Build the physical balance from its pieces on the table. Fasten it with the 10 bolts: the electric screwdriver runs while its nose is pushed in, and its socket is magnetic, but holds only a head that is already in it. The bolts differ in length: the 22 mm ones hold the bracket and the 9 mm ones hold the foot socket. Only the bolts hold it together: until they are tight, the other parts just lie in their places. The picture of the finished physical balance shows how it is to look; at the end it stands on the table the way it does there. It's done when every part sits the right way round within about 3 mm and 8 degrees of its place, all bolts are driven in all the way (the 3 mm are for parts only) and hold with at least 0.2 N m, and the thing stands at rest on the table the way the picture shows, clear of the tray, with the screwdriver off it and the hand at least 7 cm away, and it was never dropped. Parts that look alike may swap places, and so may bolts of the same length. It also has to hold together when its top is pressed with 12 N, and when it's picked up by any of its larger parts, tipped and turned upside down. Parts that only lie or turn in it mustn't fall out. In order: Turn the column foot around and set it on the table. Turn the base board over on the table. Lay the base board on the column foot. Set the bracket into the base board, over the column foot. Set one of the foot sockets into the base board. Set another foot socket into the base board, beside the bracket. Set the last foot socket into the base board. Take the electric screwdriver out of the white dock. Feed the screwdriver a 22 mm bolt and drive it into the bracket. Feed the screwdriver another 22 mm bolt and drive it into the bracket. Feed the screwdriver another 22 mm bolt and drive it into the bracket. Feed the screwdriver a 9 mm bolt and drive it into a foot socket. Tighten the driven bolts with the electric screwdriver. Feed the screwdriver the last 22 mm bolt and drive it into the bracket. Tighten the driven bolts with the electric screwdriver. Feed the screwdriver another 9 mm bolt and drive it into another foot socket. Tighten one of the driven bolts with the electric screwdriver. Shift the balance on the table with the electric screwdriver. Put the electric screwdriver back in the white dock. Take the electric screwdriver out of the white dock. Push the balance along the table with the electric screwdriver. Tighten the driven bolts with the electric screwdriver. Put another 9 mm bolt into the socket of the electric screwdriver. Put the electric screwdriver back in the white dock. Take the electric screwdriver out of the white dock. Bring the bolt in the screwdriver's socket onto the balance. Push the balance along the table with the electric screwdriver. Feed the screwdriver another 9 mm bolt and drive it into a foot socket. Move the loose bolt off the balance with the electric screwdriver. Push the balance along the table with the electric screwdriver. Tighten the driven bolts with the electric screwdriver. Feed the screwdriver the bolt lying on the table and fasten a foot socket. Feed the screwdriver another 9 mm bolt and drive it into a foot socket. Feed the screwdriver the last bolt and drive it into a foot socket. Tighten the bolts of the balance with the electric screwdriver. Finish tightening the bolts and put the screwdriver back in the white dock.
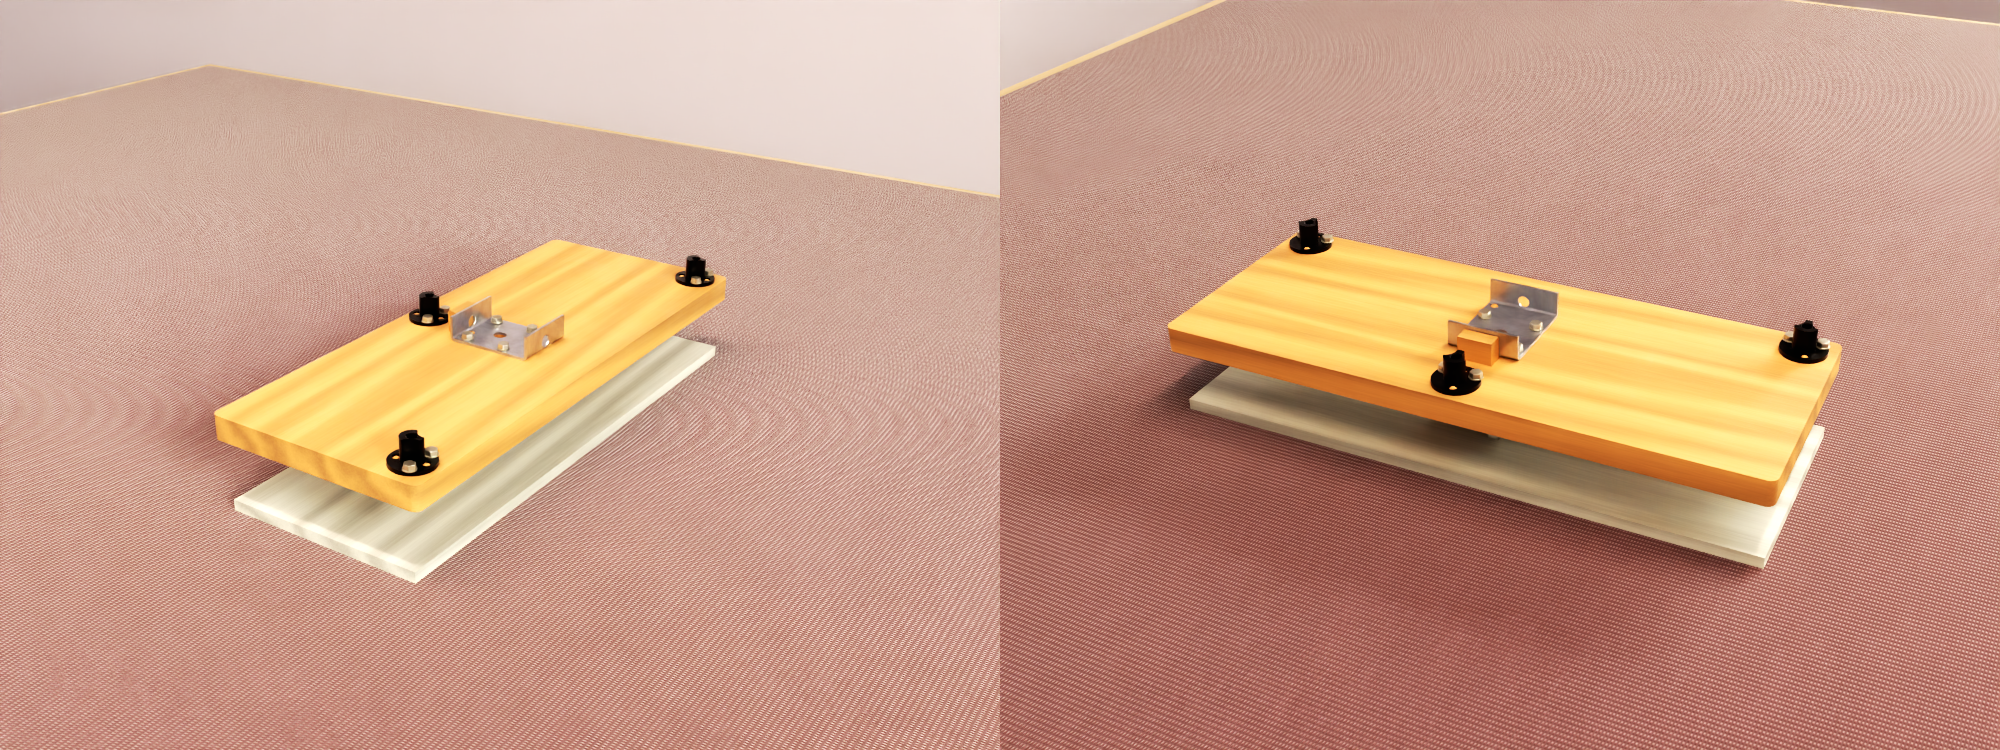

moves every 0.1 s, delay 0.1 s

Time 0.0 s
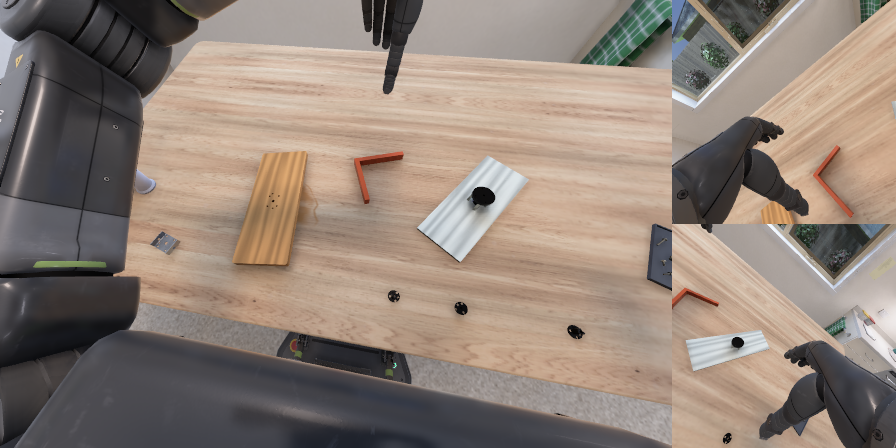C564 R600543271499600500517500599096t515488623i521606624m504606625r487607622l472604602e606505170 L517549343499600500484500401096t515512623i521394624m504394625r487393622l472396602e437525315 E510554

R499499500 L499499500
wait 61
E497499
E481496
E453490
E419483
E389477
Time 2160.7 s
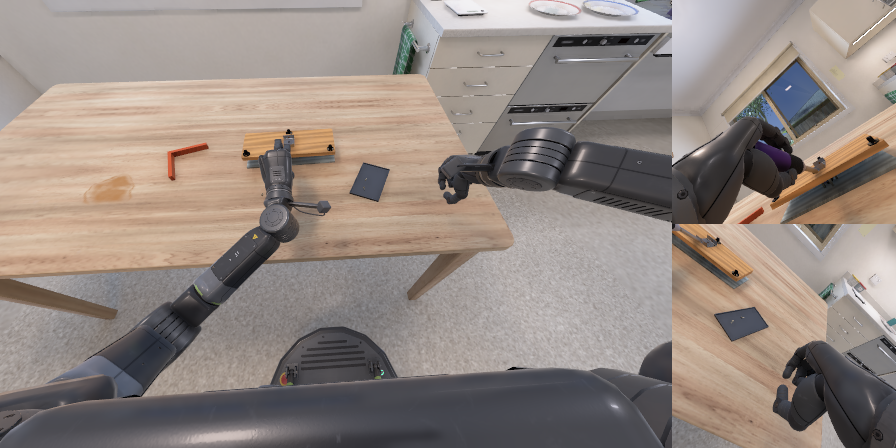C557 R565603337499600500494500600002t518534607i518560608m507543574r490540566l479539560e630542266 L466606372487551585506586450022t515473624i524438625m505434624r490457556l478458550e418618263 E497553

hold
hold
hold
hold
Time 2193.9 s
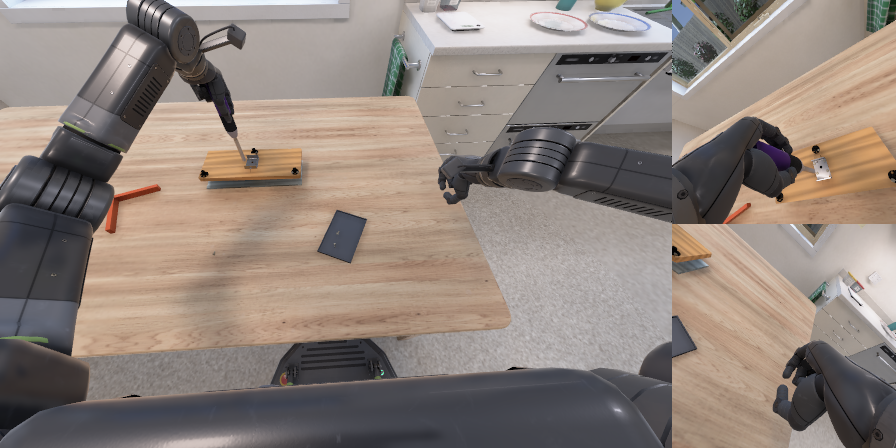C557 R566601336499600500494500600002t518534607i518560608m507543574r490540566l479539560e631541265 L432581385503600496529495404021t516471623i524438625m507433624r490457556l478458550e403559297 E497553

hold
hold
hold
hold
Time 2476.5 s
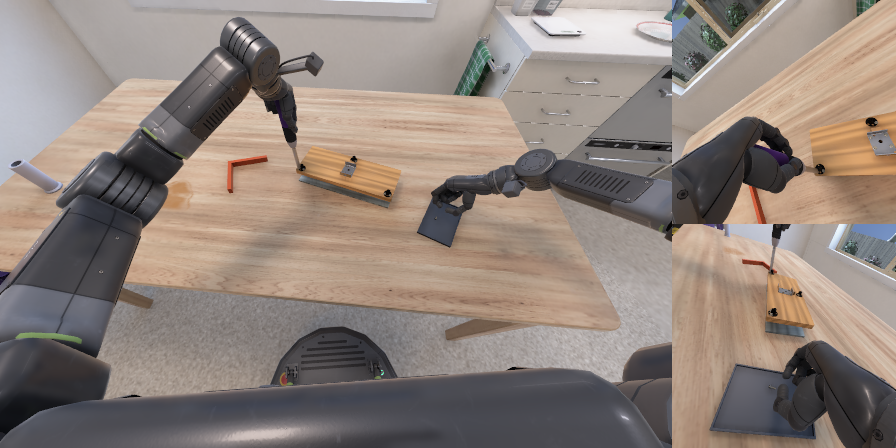C558 R578631347476595479430498571002t518535606i518559608m506544574r490540566l479539560e628554274 L471590385503600496502496400009t529463621i523441624m506437624r489458556l478458551e418566307 E497553

hold
hold
Le508514499
L497509498t490483494i499510496m500510496
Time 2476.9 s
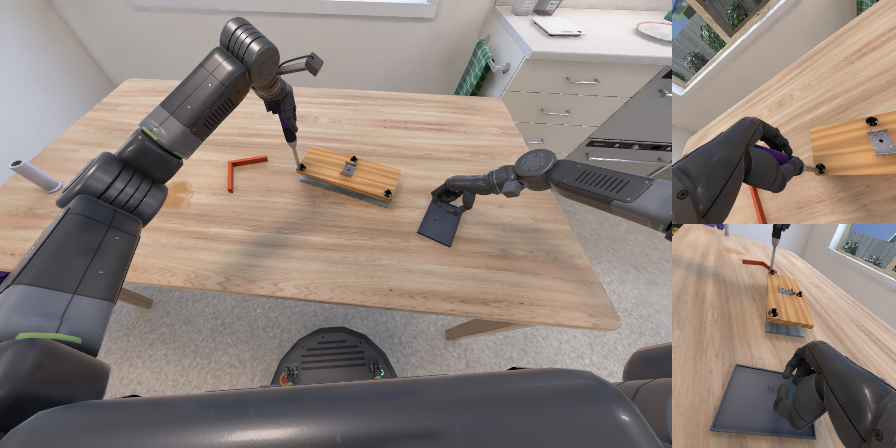C558 R578631347476595479430498571002t518535606i518559608m506544574r490540566l479539560e628554274 L471590385503600496502496400009t530463621i523440624m505437624r489458556l478458551e419566307 E497553

L497506498t489485494
L497503498t489486495i499509497m500509496
L497500498t489487495i498508497
L497499497
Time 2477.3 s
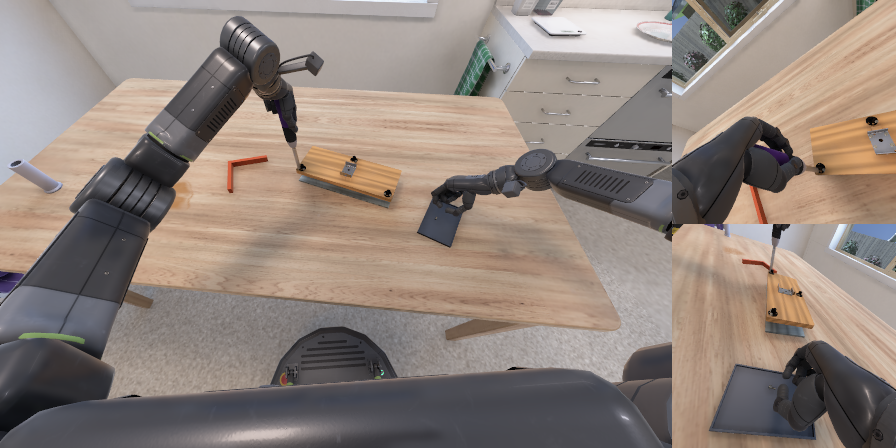C558 R578631347476595479430498571002t518535606i518559608m506544574r490540566l479539560e628554274 L471590385503600495502495400009t530463621i524440624m505437624r489458556l478458551e421568307 E497553

Lt489488496
hold
hold
Lm500509497
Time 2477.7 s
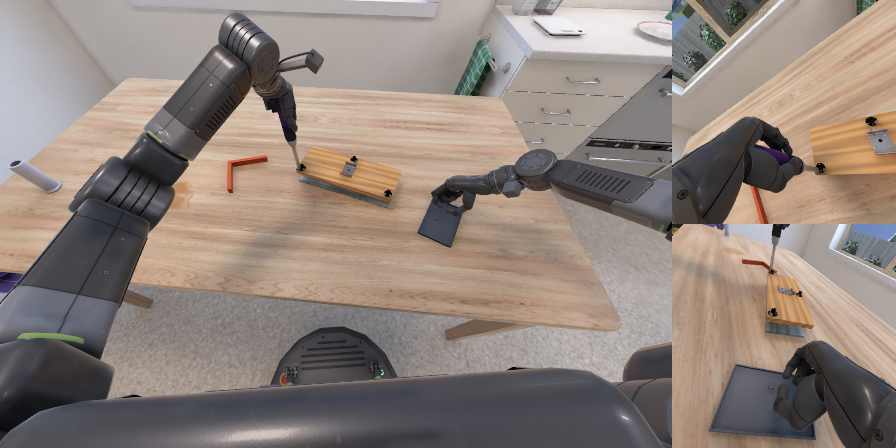C558 R578631346476595479430498571002t518535606i518559608m506544574r490540566l479539560e628554274 L471589384503600495502495400010t529463621i523440624m505436624r489458556l478458551e420568307 E497553

Lt492489497i499508497m500508497
Lt495495499i499504499m500504499
Lt500501500i499500500m500500499r500500499
Li500499500m500499500r500500499
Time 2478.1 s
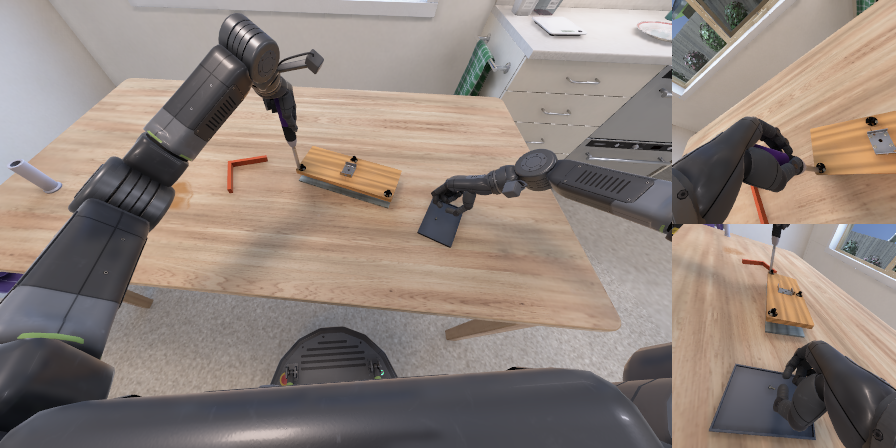C558 R578631346476595479430498571002t518535606i518559608m506544574r490540566l479539560e628554274 L471589384502600495502495400010t530463621i523439625m505436624r489458556l478458551e420568307 E497553

Lt499502500i500499500m500499500r500500499
Lt498503500i500498499m500498500r500499500
Lt498504501i500497500m500497500r500499500
L499501499t493510502i500494500m500495500r501501502l500501501
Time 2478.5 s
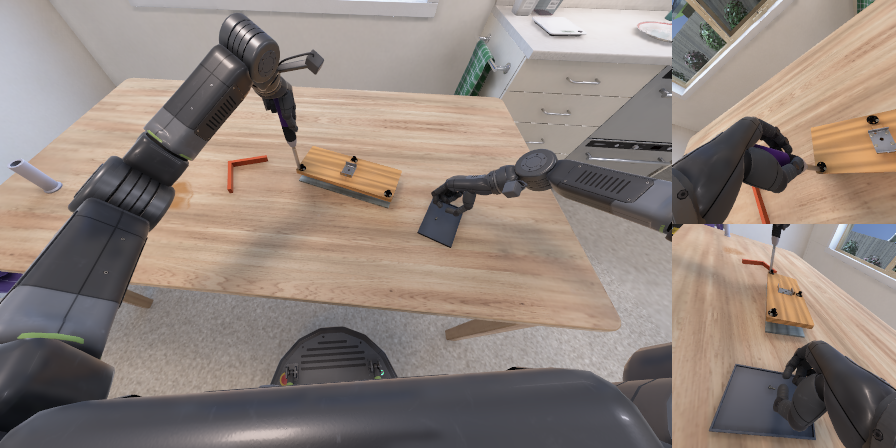C558 R578631346476595479430498571002t518535606i518559608m506544574r490540566l479539560e629554274 L471589384501600495502495400015t532466621i523436624m505434624r489458556l478458551e421568307 E497553

L499501499t491512504i500493501m501497501r501502508l501502505
Lt488512504i500496501r501502508l501501504
Lt486509502m500499501r501501507l501502504
Lt484505500r501500506l501501504
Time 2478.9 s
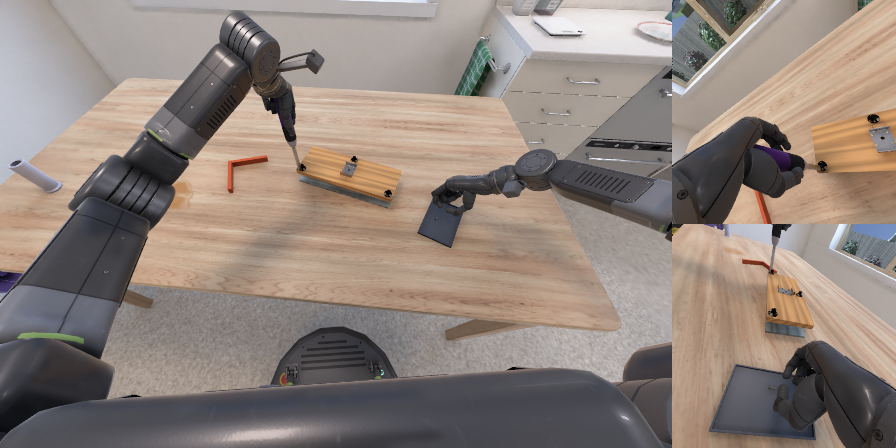C558 R578631346476595479430498571002t518535606i518559608m506544574r490540566l479539560e629554274 L471589384501600494502494400033t523478624i523430625m506430625r489460562l478460555e421567307 E497553

Lt487501499r501500507
Lt492499499r501500507
Lt497497499i500499500l500500501
Lt500496500l500500501
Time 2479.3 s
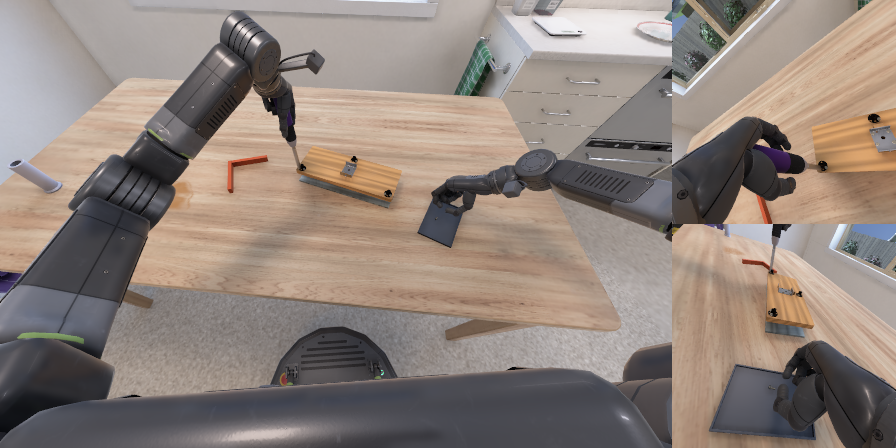C558 R578631346476595479430498571002t518535606i518559608m506544574r490540566l479539560e629554274 L471589384500600494502494400038t508482624i523430626m506429625r490460568l479461559e421567307 E497553

Lt502496500
Lt503496500
Lt503497500r500500502
Lt503497500r500500501
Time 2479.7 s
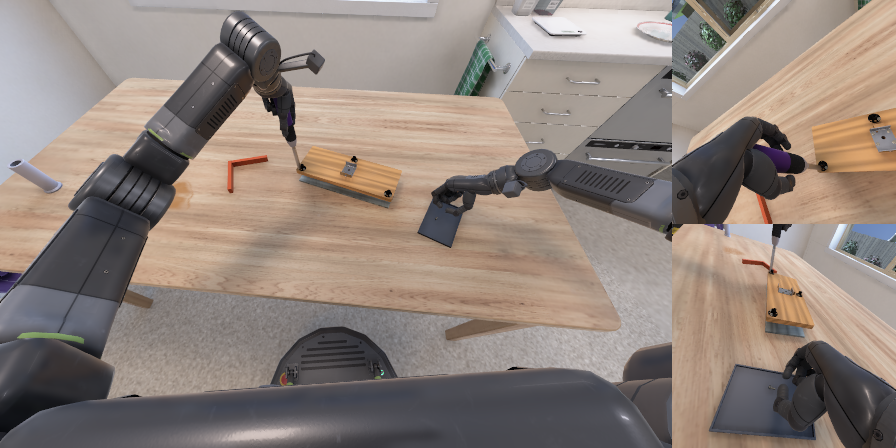C558 R578631346476595479430498571002t518535606i518559608m506544574r490540566l479539560e629554274 L471589384500600494502494400035t510479624i523429626m506429625r490460569l479461560e421567307 E497553

Lt503498500
Lt503498500
L500501499r501500500
L501500498499500501500r500500499
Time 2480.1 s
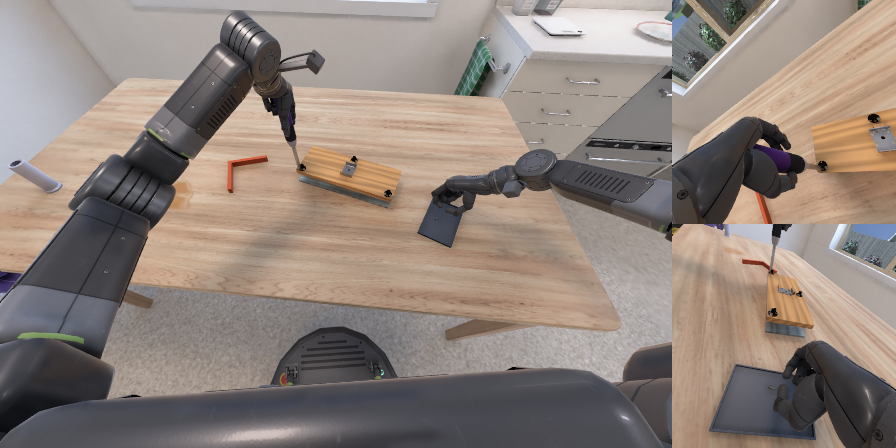C558 R578631346476595479430498571002t518535606i518559608m506544574r490540566l479539560e629554274 L471589384500600494502494400033t514477624i523429626m506429625r490460569l479461560e421567307 E497553

L505498498498500504500t501498500
L508498498498501506500r500500498
L506498499
L502499500
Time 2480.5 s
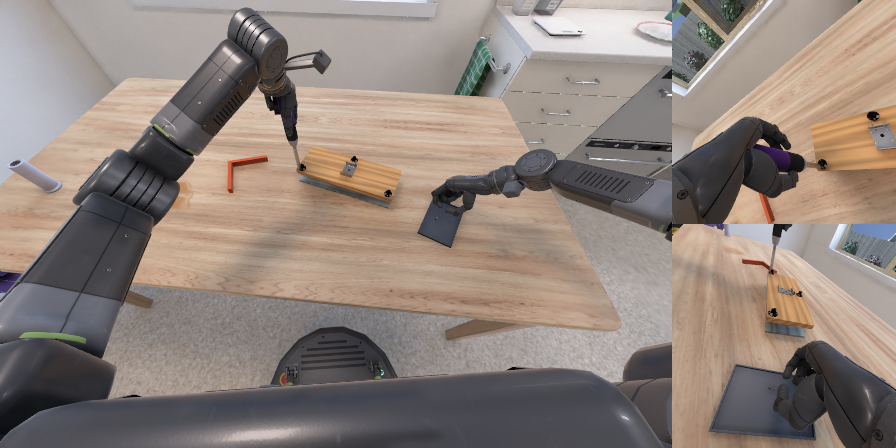C558 R578631346476595479430498571002t518535606i518559608m506544574r490540566l479539560e629554274 L472589384495600492502492400032t516477625i523429626m506429625r490460568l479461560e424565308 E497553

L498500500r500501498
L498501499t499499499
hold
Lr500500498
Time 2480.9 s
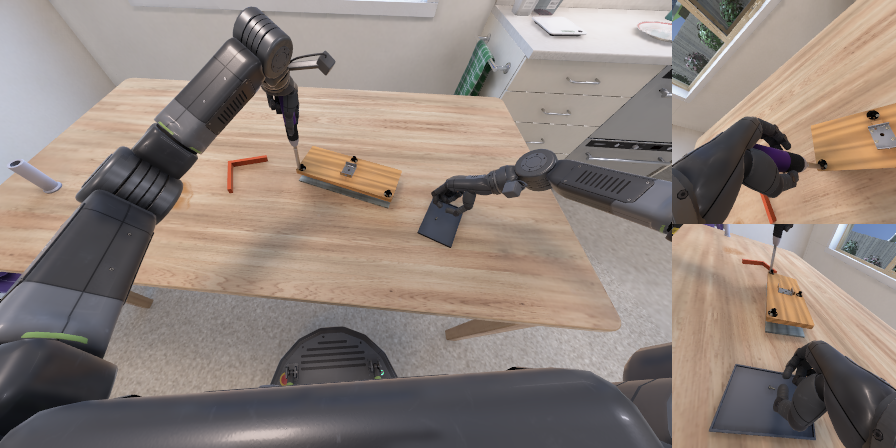C558 R578631346476595479430498571002t518535606i518559608m506544574r490540566l479539560e629554273 L473589384494600492502492400032t516476624i523429626m506429625r490460567l479461560e425565308 E497553

Lt499500500
hold
L499501499t499500500
Lr501500498
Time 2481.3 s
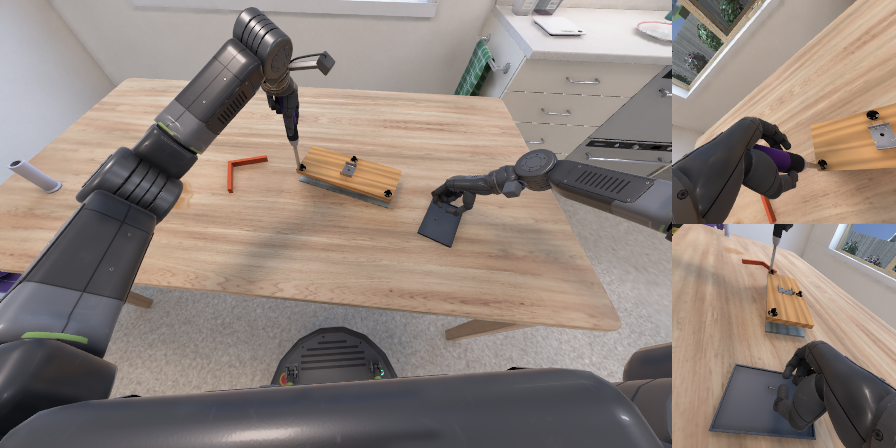C558 R578631346476595479430498571002t518535606i518559608m506544574r490540566l479539560e629554274 L473589384494600492502492400033t515477624i523429626m506429625r490460567l479461560e425565308 E497553

Lt499500500
hold
Lr500500498
Lt499500501
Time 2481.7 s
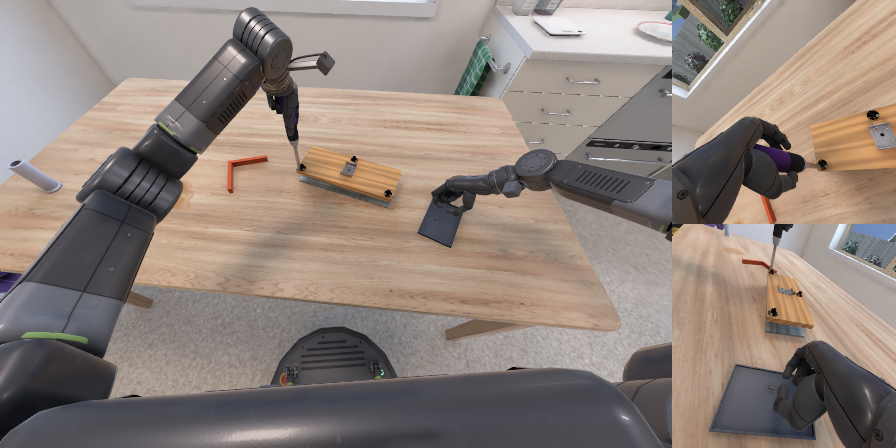C558 R578631346476595479430498571002t518535606i518559608m506544574r490540566l479539560e629554274 L473589384494600492502493400033t515477624i523429626m506429625r490460567l479461560e425565309 E497553

hold
Li500501500r500500499
L499501498t500498500
Li500506500m501505500
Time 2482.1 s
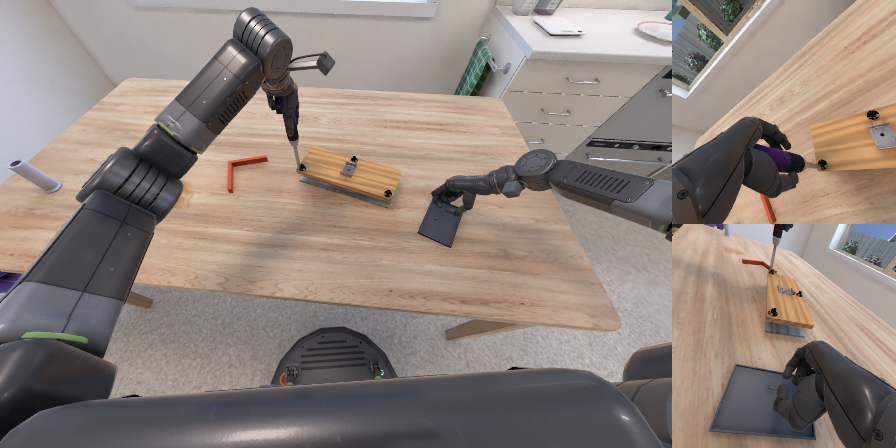C558 R578631346476595479430498571002t518535606i518559608m506544574r490540566l479539560e629554274 L473589384494600492502493400033t515478625i523429626m506429625r490460566l479461560e425565308 E497553

L499501498
L499501498i500506500m500505500
Li500506500m500506500
Lt500492499i500503499m500503499
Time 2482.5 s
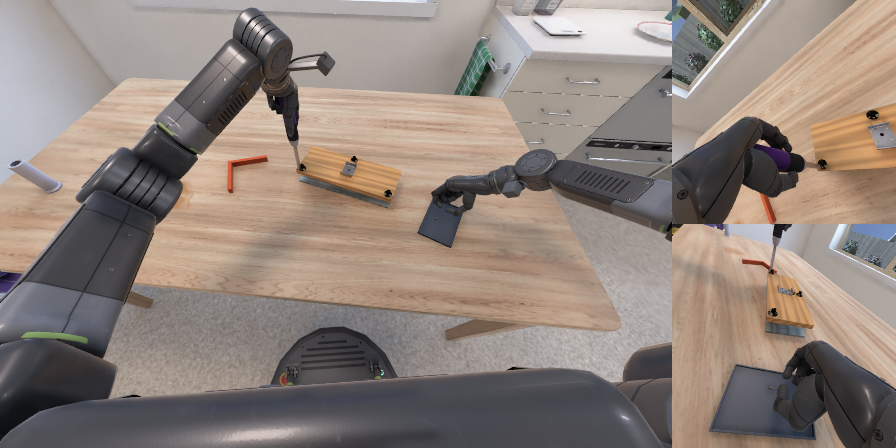C558 R578631346476595479430498571002t518535606i518559608m506544574r490540566l479539560e629554274 L473589384494600493502493400028t515477625i524434626m507433626r490460567l479461560e425565308 E497553

Lt501483496i499507497m500507497r500500497l500500498
Lt502475492i498512495m499511494l501500497
Lt502475492i498513496m499512495r500500497
Lr500500497l501499497
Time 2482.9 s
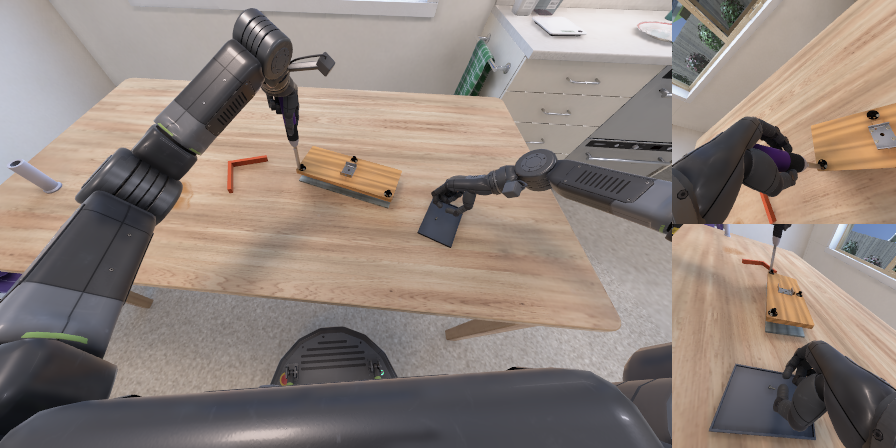C558 R578631346476595479430498571002t518535606i518559608m506544574r490540566l479539560e629554274 L473589384494600493502493400023t516474624i524436625m506435625r490460565l479461558e424565308 E497553

Lr500500497
Lr500500497l500500498
Lr500500497l500500498
Ll500500498
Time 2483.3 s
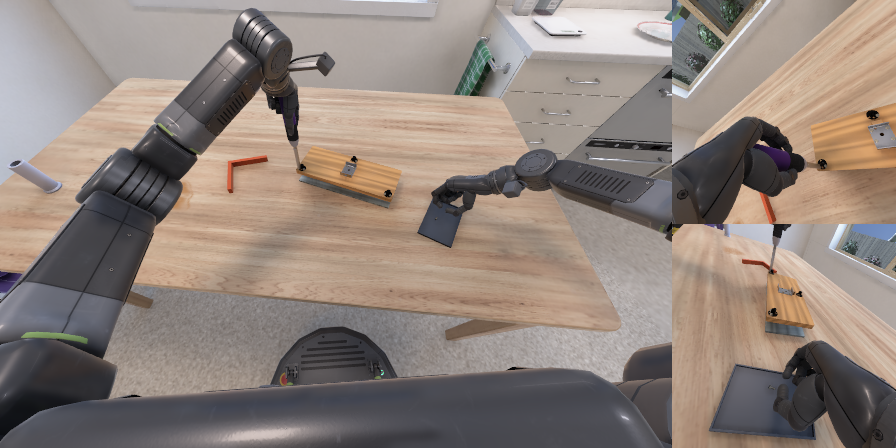C558 R578631346476595479430498571002t518535606i518559608m506544574r490540566l479539560e629554274 L473589384494600493502493400023t516473624i524436625m506435625r490460564l479460555e424565308 E497553

Lt501476492r500500497l500499498
Ll500499498
Lr500500497l500499498e517521499
hold
